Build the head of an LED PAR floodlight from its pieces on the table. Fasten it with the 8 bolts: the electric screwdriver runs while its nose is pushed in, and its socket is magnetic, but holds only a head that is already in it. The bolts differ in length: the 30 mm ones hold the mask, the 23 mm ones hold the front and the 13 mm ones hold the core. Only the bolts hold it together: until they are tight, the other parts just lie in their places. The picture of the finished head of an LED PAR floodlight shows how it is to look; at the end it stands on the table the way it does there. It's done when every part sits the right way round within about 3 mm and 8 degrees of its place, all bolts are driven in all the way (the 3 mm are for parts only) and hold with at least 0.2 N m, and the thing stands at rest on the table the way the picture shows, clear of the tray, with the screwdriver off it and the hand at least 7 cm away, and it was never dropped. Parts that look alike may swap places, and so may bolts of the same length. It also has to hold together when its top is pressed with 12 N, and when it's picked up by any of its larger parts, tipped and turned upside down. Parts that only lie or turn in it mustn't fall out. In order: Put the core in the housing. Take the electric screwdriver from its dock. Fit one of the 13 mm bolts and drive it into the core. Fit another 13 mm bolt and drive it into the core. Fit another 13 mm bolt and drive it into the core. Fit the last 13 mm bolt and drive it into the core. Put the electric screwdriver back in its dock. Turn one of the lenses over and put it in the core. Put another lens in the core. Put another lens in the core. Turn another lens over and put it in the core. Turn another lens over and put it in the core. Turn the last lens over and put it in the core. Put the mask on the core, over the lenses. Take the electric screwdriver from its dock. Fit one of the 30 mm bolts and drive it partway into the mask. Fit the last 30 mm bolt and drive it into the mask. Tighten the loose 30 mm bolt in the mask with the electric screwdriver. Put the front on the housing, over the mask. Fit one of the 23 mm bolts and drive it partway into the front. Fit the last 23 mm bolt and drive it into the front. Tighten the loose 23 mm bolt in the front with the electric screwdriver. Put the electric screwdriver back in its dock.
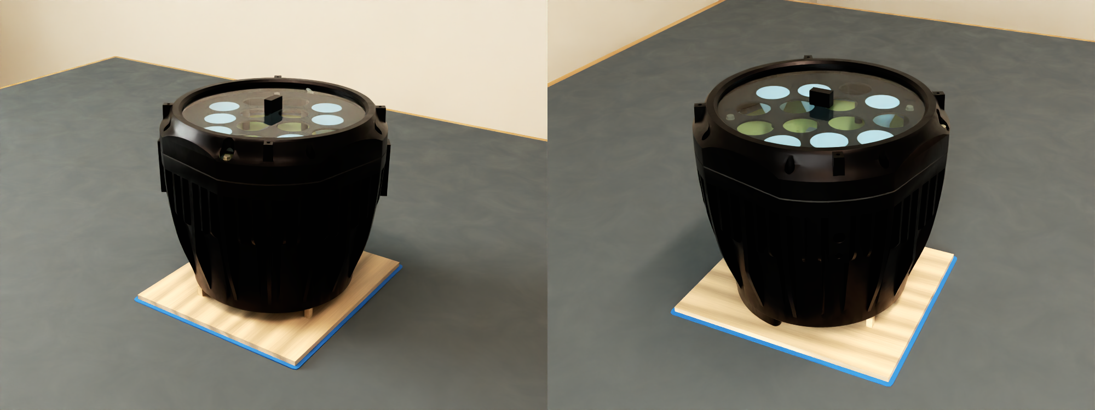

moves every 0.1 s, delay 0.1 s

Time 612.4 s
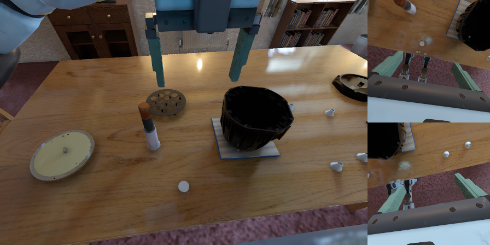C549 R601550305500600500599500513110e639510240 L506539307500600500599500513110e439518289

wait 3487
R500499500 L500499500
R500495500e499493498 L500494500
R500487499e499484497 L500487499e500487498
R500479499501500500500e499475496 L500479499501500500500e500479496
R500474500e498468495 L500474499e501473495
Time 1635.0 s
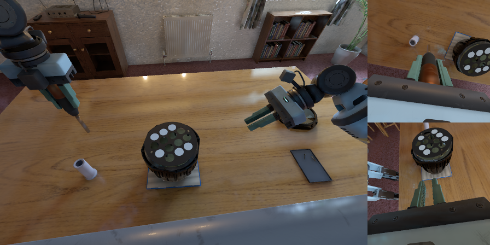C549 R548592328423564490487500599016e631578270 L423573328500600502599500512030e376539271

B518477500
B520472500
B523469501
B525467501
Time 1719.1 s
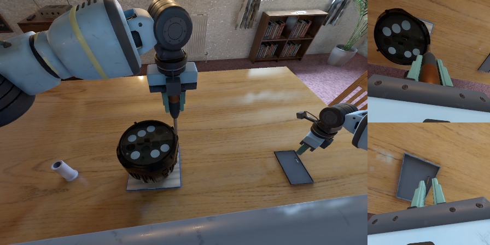C549 R622646336500600499578501563016e637562267 L493581332500600501599499512030e424536298

hold
L500501500
L500503500
L500504501
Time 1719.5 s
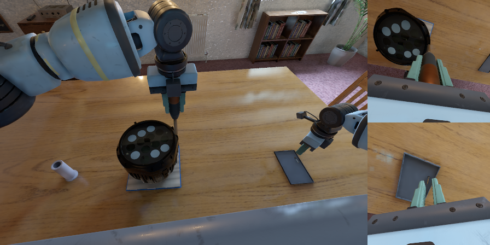C549 R622646336500600499578501563016e637562267 L493582332500600501599499512030e424537298

L500504500
L500504499
L500503499
L500503500
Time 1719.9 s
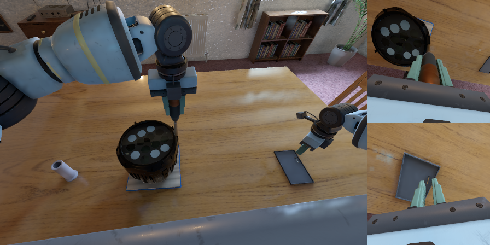C549 R622646336500600499578501563016e637562267 L493584332500600501599500512030e424538298

hold
hold
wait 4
L501500500
L501500501
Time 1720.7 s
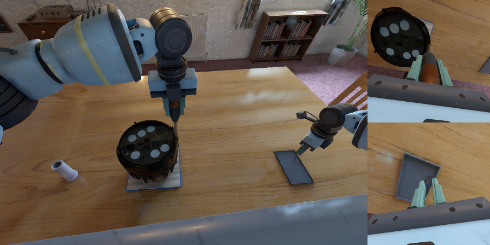C549 R622646336500600499578501563016e637562267 L493584332500600501599500512030e424538298

L500500502
L498500501
L497499500
hold
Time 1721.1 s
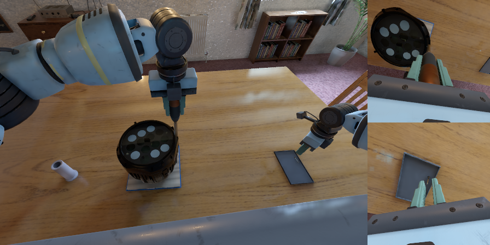C549 R622646336500600499578501563016e637562267 L493584332500600501599500512030e424539298

L499499499
L500499498
L501499498
L502499499
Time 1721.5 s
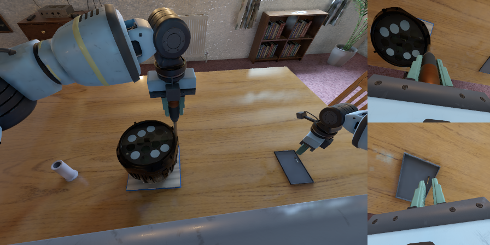C549 R622646336500600499578501563016e637562267 L493584332501600502599499512030e423539298

L502499500
L502499501
hold
L500500501
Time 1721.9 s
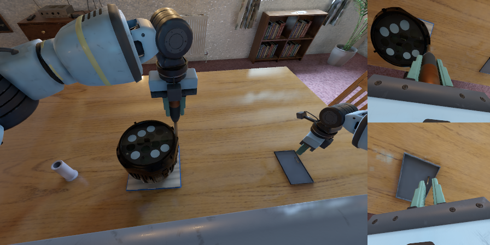C549 R622646336500600499578500563016e637562267 L493584332500600501599500512030e424539298

hold
L499500500
hold
hold
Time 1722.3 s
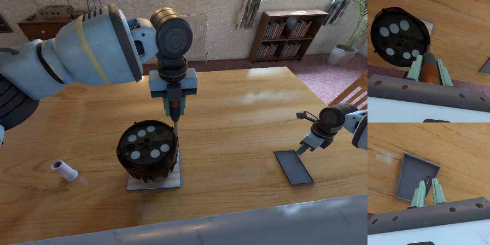C549 R622646336500600499578500563016e637562267 L493584332500600501599500512030e424539298

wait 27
L500502500
L500504501
L500505501
L500505501
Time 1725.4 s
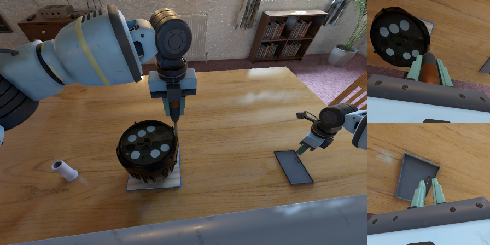C549 R622646337500600499578500563016e637562267 L493585332500600501599499512030e424539298

L500505500
hold
L500505501
L500505501
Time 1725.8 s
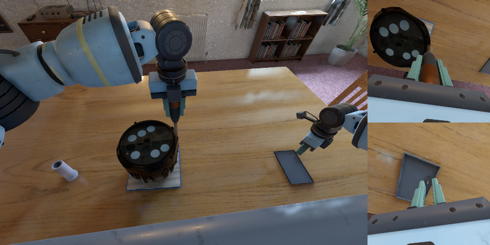C549 R622646337500600499578500563016e637562267 L493585332500600501599500512030e424539298

L500505501
L500505501
hold
L500505500
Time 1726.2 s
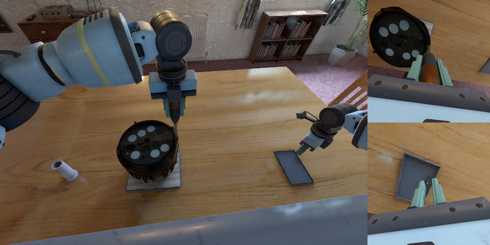C549 R622646337500600499578500563016e637562267 L493586332500600501599500512030e424539299

hold
hold
Le503527501
L500504501
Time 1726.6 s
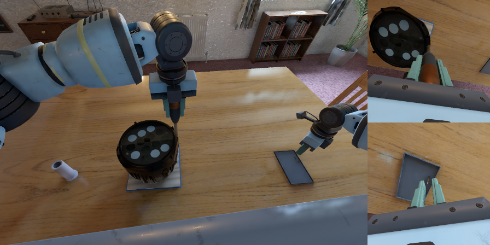C549 R622646337500600499578500563016e637562267 L493586332500600501599500512030e424540299

L500504501
L500501501
L501498500
L500493500
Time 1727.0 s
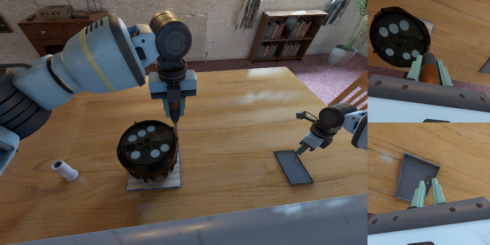C549 R622646337500600499578500563016e637562267 L493586333500600501599500512030e425546299

L500487501
L500478502e501481500
L500478500e501476499
L500480499
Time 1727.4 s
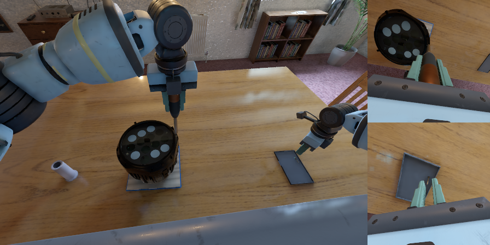C549 R622646336500600499578501563016e637562267 L493579333500600501599500512030e425541299

L500484500
L500491500
L500495500
hold
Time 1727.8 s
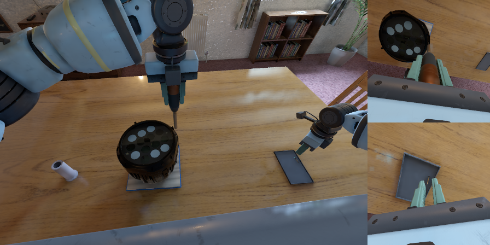C549 R622646337500600499578501563016e637562267 L493574333500600501599500512030e426537298

L500499500
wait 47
R500501500500500500495
R500504499
R500507499
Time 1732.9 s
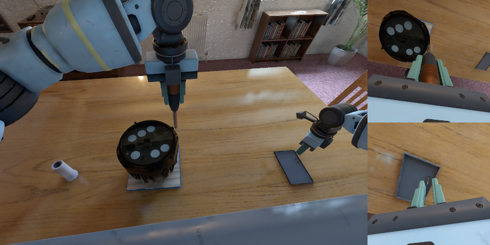C549 R622646337500600499578501563016e637562267 L493573333500600501599500512030e426536298

R500511500
R500515501
R500517500
R500516499
